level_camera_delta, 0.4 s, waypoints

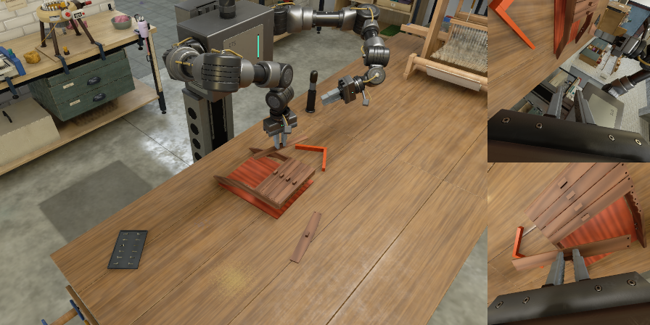R 111 843 1053, 5 100 7, -90 8 -43, 17. L 301 796 1265, -91 36 -19, -29 -91 -31, 22. Base. Camera 1008, -2 66 75, 100 3 0

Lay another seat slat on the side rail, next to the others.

R466526464491455504483 L500499500500500500500 B500500500
